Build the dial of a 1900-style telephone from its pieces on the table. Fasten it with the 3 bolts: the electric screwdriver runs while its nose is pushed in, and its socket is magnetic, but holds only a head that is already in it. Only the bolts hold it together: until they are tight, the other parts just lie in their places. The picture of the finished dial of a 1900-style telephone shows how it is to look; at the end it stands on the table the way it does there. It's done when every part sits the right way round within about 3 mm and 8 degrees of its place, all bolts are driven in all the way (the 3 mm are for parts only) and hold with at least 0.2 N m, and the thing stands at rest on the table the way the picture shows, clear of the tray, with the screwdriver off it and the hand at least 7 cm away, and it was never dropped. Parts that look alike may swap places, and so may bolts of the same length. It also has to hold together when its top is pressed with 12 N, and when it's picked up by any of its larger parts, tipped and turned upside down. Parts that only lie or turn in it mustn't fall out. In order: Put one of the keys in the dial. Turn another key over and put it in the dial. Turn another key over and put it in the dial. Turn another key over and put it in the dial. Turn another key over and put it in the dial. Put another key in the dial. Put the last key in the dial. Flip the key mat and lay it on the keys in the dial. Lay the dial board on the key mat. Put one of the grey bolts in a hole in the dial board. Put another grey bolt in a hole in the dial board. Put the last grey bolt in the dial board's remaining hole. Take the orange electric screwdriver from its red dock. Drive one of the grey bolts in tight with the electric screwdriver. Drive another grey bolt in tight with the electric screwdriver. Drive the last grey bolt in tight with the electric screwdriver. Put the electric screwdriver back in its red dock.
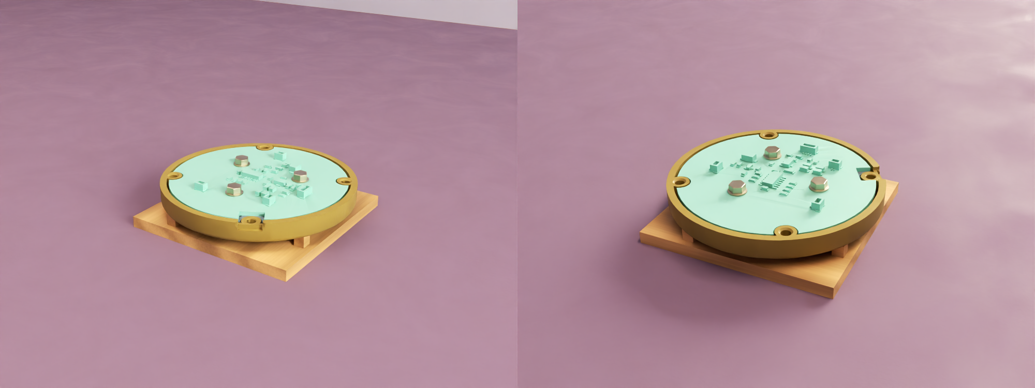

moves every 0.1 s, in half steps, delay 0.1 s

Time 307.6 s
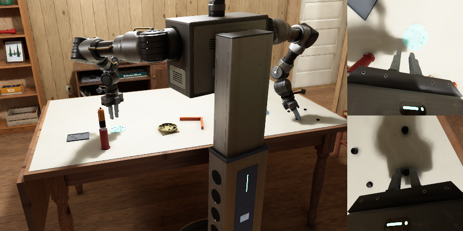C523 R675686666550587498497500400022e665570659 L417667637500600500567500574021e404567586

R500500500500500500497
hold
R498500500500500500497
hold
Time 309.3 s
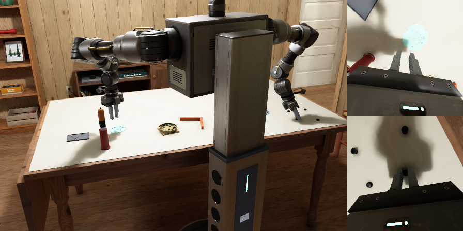C523 R675686666550587498497500400015e665570659 L417667637500600500567500574022e404567586

R484450499500500506500 L560490517506514477500
R464440499499498514500 L580484521507520469500
R430448498498496524500 L598480526511524463500
R399464496497494534500 L613478531515526459500
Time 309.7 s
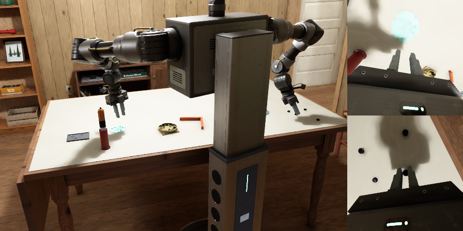C523 R671678666546589498497500400015e670564654 L428665640514599502573488567025e404567586

R379478496495494541500 L619476534518526454500e506516503
R375484496496494543500 L621476536518526454500
R371488497498494544500 L621474534522526456500
R371488495498492544500 L621474534524526456500
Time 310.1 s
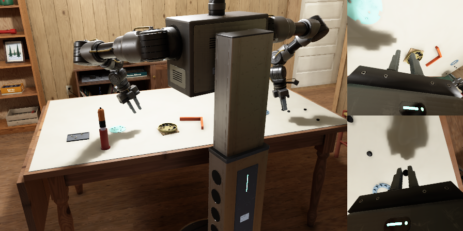C523 R650672665523597498502497400015e673560651 L451661646542590508576460551025e406570587

R371486495498492546500 L619470532526524456500
R373486497500494546500 L615470533526522456500
R373486497500494544500 L615470533529520457500
R371484497500492546500 L617468534531518457500
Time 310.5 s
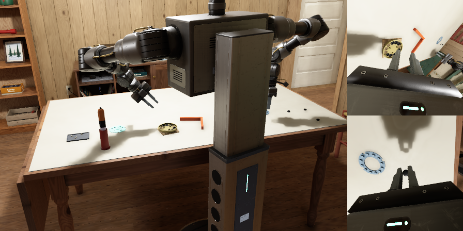C523 R625670664493600497507498400015e673559650 L474655652568572512567432530025e409578589

R371482499500492546500 L609470533531514459500
R373480497502494546500 L597472528527512464500
R373480495502494544500 L580476523524508470500
R373480495502494546500 L566480519520506474500
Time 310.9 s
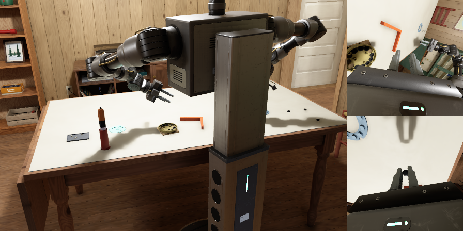C523 R600666664464593497512501401015e671561653 L496649659586548515548412507025e416589592

R373480497504494546500 L547486514516504481500
R373480499504494546500 L535490509511504487500
R373478499504494546500 L519494506507502493500
R375478496504496546500e453546538
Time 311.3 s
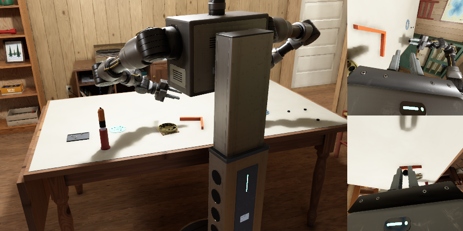C523 R575662663439579497515508401015e666567659 L507646662593534516535406495025e422595593

R375476494506496546500
R379476494506496544500
R379476494506496544500 L500498500
R381478494506498544500
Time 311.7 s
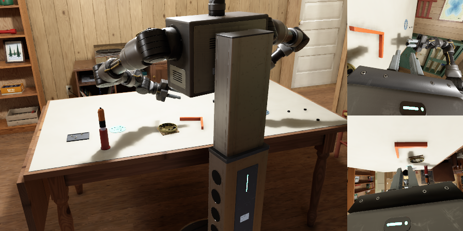C523 R548657663416554496515516402015e653580668 L508646662593533517534406494025e422596593

R389480497505498542500e430572522
R399482496505498540500
R415484497505500534500
R432486498504500526500
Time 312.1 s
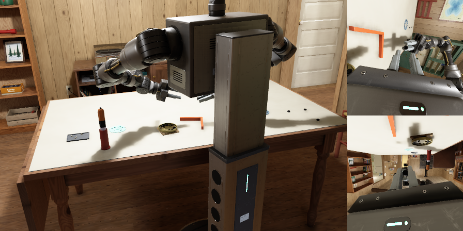C523 R529654662406533496512522403015e643590671 L508646662593533517534406494025e422596593

R450488496502500520500
R464490497501500514500
R482496498501500508500
hold
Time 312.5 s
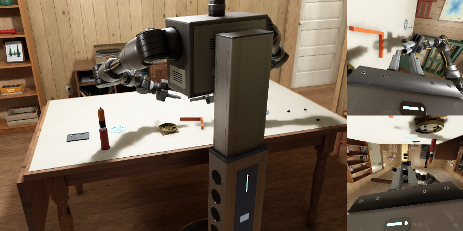C523 R518651662402519496509525404015e635598671 L508646662593533517534406494025e422596593

hold
hold
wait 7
L502500500
L514504501498500498500
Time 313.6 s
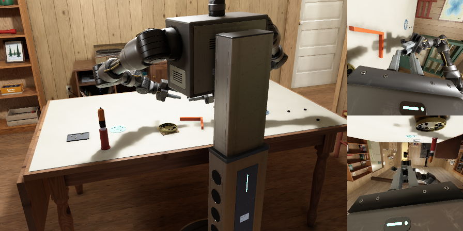C523 R517651662402517496508526404015e634599671 L508646662593533517534406494025e422596593

L526508504
R500500500 L535510505
L533510505
L526510504
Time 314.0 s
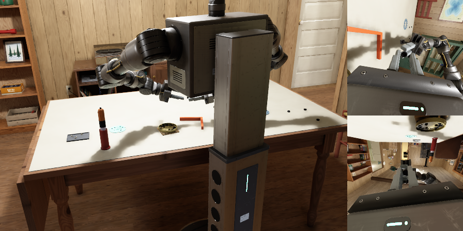C523 R517651662402517496508526404015e634599671 L513647663593532516533406495025e425598595

L516506503
L508504501
hold
L500500498
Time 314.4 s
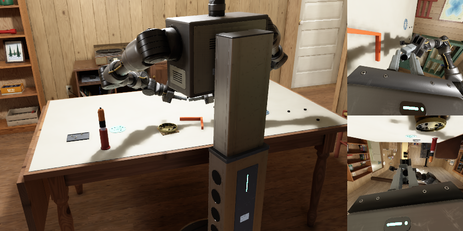C523 R517651662402517496508526404015e634599671 L516649663593532516533406495025e427599596

hold
hold
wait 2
L500498500500500500493
hold
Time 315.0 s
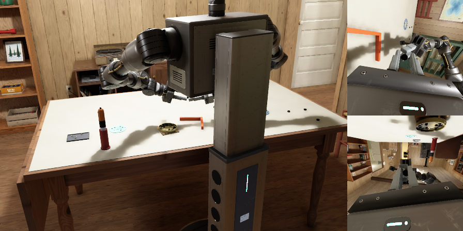C523 R517651662402517496508526404015e634599671 L516649663593532516533406495025e427599596

hold
L500500500500500500493
hold
hold
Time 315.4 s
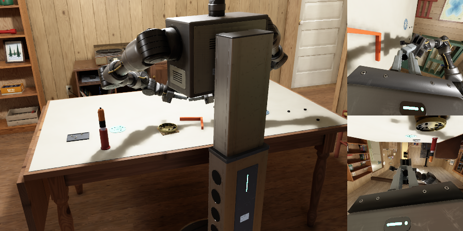C523 R517651662402517496508526404015e634599671 L516649663593532516533406495017e427599596

hold
L502500500500500500493
L500500500500500500504
hold
L500498500
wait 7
R500500500500500500511
hold
hold
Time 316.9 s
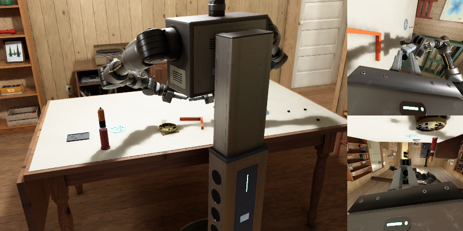C523 R517651662402517496508526404018e634599671 L516648663593532516534406495017e427599596

R498500500
hold
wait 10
R506498500 L496500498500502502500
R520496500 L483502493503502508500
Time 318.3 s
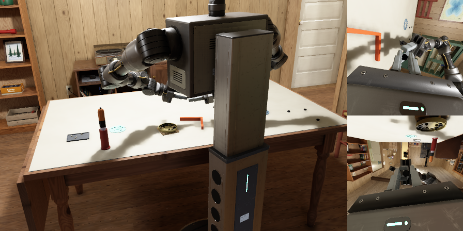C523 R517651662402517496508526404026e634599671 L516648663593532516533406495017e427599596

R536494501502500496500e526474500 L473506484505504516500e474470498
R552496504505500484500 L464518475510508529500
R557498507507498469500 L457528467516512543500
R549506510512496451500 L452538460521516554500
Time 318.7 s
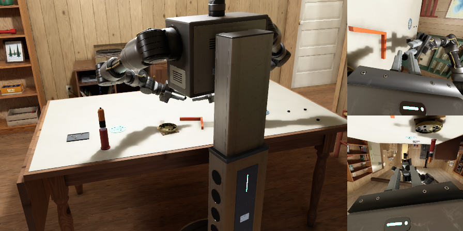C523 R523650662402521497509527404026e639594671 L512650661590541515543410490017e423594596

R535510509513494439500 L450544456521522560500
R525512510514492433500 L450546454517526563500
R523514512514490431500e450426550 L448548454513528563500
R523514514514488431500 L448546454511532563500
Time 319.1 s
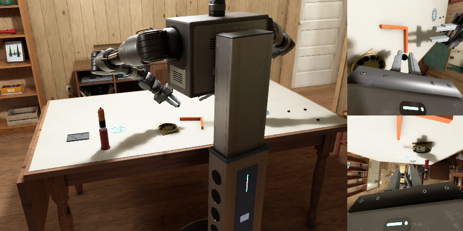C523 R531652664417556497523528407026e642580675 L502658652569571512571436472017e419582599

R525512514512488431500 L446544454509534561500
R525510514512488431500e363422564 L448544454507534560500
R525506514510488433500 L450544454503534558500
R525504516509488437500 L452542458499532554500
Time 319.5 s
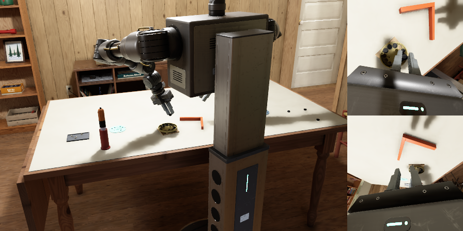C523 R537655667455589498544520412026e617563689 L490669642532595506582475448017e426571608

R521502512505490443500 L459538465498528544500
R519502508504490453500 L470540472497522534500
R515500507503492462500 L480538482496516524500e548508524
R510500505502496472500 L489534491497508514500
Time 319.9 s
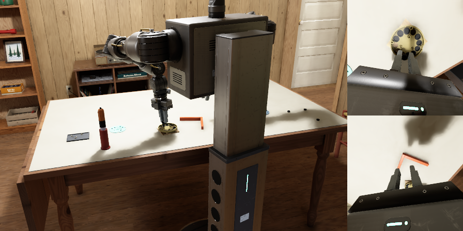C523 R541655669486599499554507416026e599555692 L483676636507600501576496435017e434570614

R506500503502496482500 L498524496
L500514496
R500498500
L502500500
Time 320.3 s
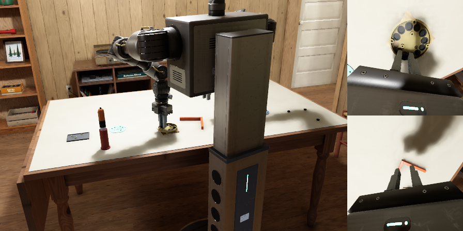C523 R543655670500600500557500418026e589553692 L482681635500600500573500432017e439572615

L502500500
hold
hold
hold
hold
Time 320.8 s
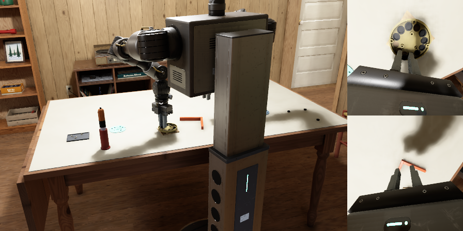C523 R543655670500600500557500418026e589552692 L482681635500600500573500432017e438572615

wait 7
L500500500
L500504502
L500508502
L500510502
L500508502
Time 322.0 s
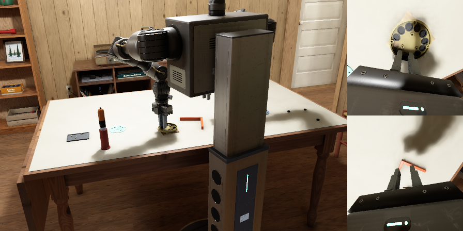C523 R543655670500600500557500418026e589553692 L482682635500600500574500432017e439573615

L498506502
L498506500
L500504500
L502504498
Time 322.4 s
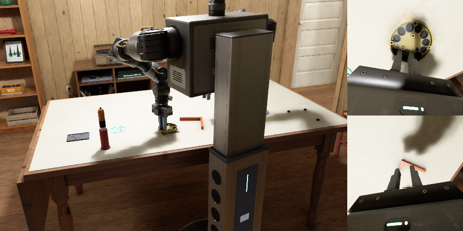C523 R543655670500600500557500418026e589553692 L482683635500600500573500432017e439574615

hold
L502502498
L502502498
hold
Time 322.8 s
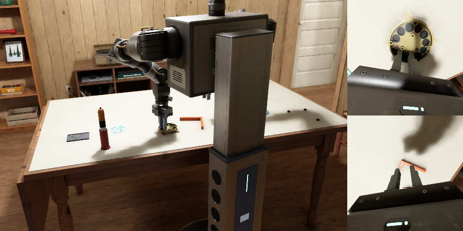C523 R543655670500600500557500418026e589553692 L482684635500600500573500432017e439575615

L500502500
hold
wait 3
L500500500500500500515
L500500500500500500504
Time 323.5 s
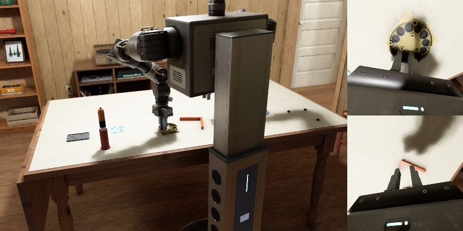C523 R543655670500600500557500418026e589553692 L482684635500600500573500432017e439575615

hold
hold
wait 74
R510502501 L500490498
R524504504500502500500 L500474498
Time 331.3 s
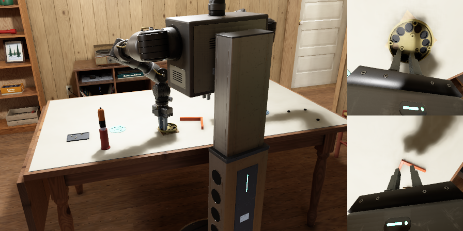C523 R543655670500600500557500418026e589553692 L482684635500600500573500432021e439575615

R545508508 L492456501
R563510511 L482446501500498500500
R581514513500502500500 L454452500500494500500
R594516516 L422468501500488500500
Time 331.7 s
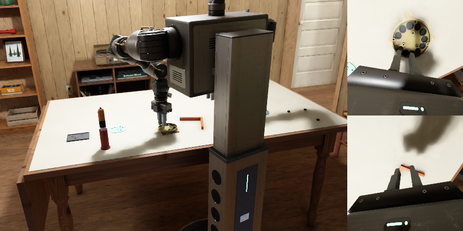C523 R550657671500600500556500417026e597554692 L480677635500600500574500432021e437569615

R602518518e617522482 L396482501500486500500
R606518519500502498500 L386488500500484500500
R608518519500504498500 L386488502500484500500e429488446
R606518517 L388488503500484500500e435496443
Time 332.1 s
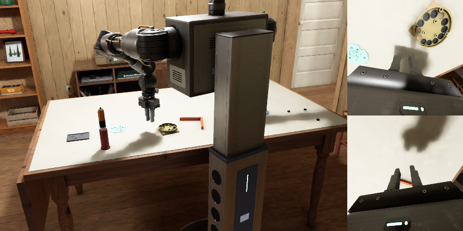C523 R570660675500600500555500417026e619557689 L462672635500600500579500439021e424564607

R606518517500502500500e618520450 L390488503500486500500
R608516519500502500500 L386486504500486500500
R610520519 L394490503500486500500
R608518521500502500500 L404488502500486502500
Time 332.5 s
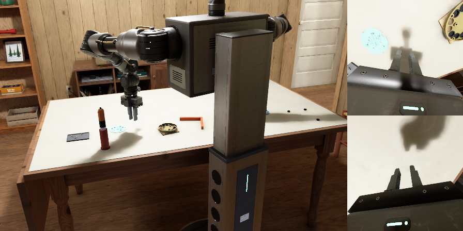C523 R591664678500600499554500416026e642560679 L440670636501600500585500448021e412562597

R606518519500504500500 L418492501500488502500
R606518519 L432494500500492500500
R606518519502502500500 L448496500500494500500
R606518519502502500500 L462496501500494500500
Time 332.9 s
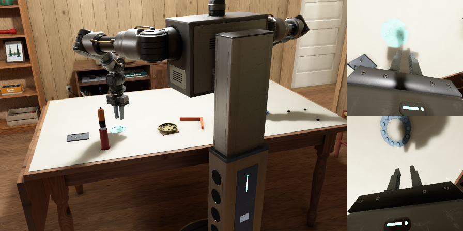C523 R613667682500600499552499415026e659560667 L423668636500600500589500455021e407560591

R606518519 L478496502
R604518519500504500500 L490498501
R598518518
R588518515
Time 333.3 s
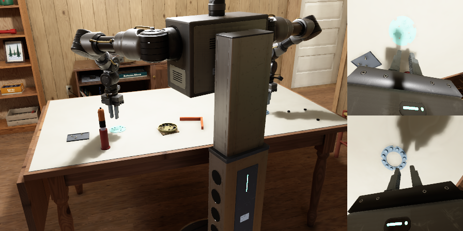C523 R634671686500600499551500414026e669560657 L417667637501600500590500457021e406560589

R573520512
R559522511
R537522509502502500500
R518524504
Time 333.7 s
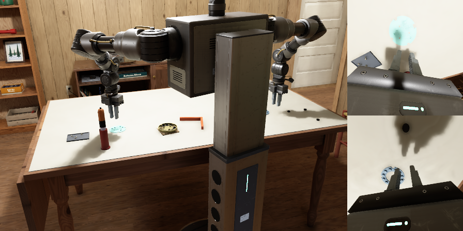C523 R649675688500600499550500414026e671560653 L417667637500600500590500457021e406560589

R506518500
hold
hold
hold
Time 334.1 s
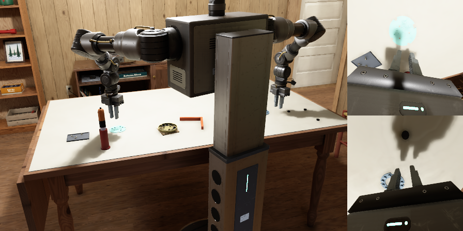C523 R651679689500600500549500413026e671561654 L417667637500600500590500457021e406560589

R500500500
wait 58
R502500500500500498500
R510500503501502492500
R521502508507504485500
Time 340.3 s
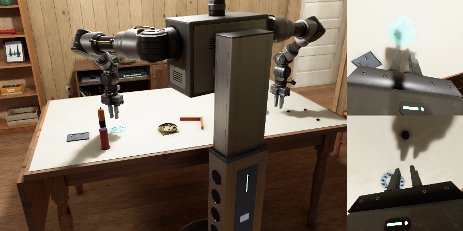C523 R652679689500600500549500413026e671561654 L417667637500600500590500457021e406560589

R535504513512506475500
R549506514515508467500
R556506517517510462500
R558504517519510460500
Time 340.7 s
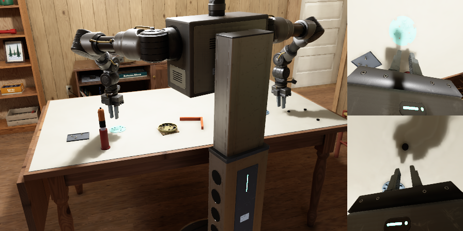C523 R658680691515599506546499411026e669562655 L417667637500600500590500457021e406560589

R551502516519510464500
R543502512516508471500
R533500507512506477500
R525500506509502483500
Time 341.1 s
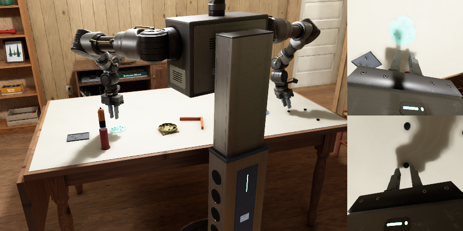C523 R668680694539591516540499408026e666565659 L417667637500600500590500457021e406560589

R512500503505502492500
hold
R500500500
hold
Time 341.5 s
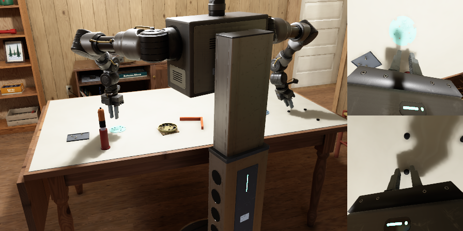C523 R672680695546587519538500407026e665566660 L417667637500600500590500457021e406560589

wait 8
R500502498
R498510498
R498520498500500498500
R498526498
R500524500e492520505
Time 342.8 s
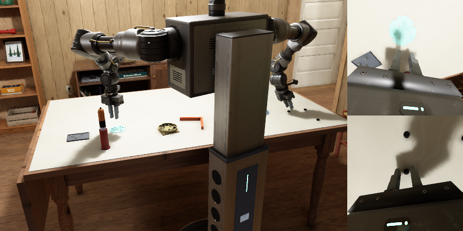C523 R671682695546587519538500408026e663567661 L417667637500600500590500457021e406560589

R502518502
R504510502
R502504500
hold
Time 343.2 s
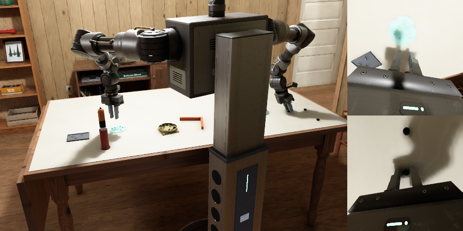C523 R672686695546587519538500407026e662570662 L417667637500600500590500457021e406560589

hold
R500500500
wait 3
R500500500500500500497
hold
hold
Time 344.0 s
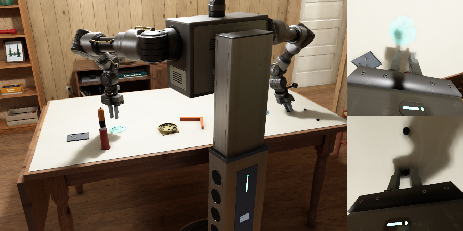C523 R672687695546587519538500407026e662571662 L417667637500600500590500457021e406560589

R502498500500500500497
hold
R500500500500500500497
hold
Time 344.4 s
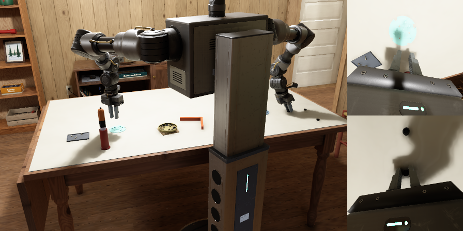C523 R672686695546587519538500407020e662570662 L417667637500600500590500457021e406560589

R500500500500500500497
hold
R500498500500500500497
hold
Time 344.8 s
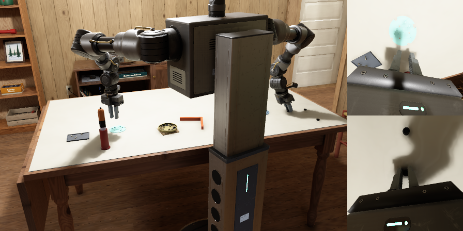C523 R672687695546587518538499407015e662570662 L417667637500600500590500457021e406560589

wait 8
L500500500500500500505
R500490500 L510498503500498496500
R500474500 L529494508501496490500
R490456497500500504500 L553490514502492482500
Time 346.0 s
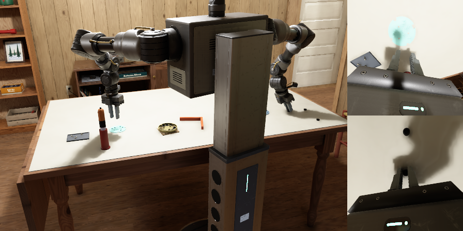C523 R672685695546587519538499407015e662570662 L419667637502600500591498458026e406560589

R471442492499500510500 L574486520504488472500
R441444485498498520500 L594482524505484463500
R408456480497498532500 L609480529504482457500
R388470475495500539500 L615476533502482454500
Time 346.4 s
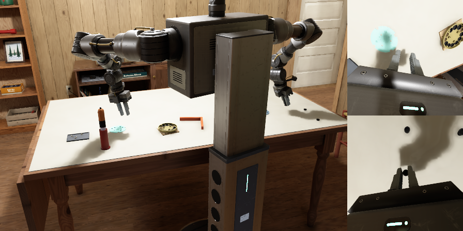C523 R664675693538591518539502408015e668564657 L435664641522597504592481466026e405562589

R380480476493500541500 L619474534502482452500
R375488474494500543500 L619472534500482452500e506536500
R373492474494500545500 L621472532500482452500
R375490472494498545500 L619470532498484452500
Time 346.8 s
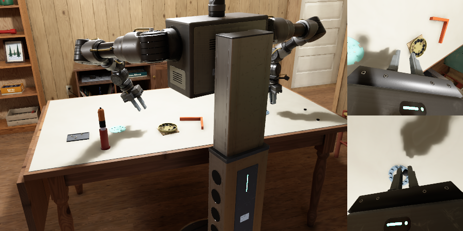C523 R640671688511598515537510408015e671561653 L458659648551586509585452477026e406569588

R375486472494498545500 L619470532496484450500
R375484472494498543500 L619470534496486448500
R375484474494500545500 L619472536494486450500
R377486474494500545500 L609472535494488454500
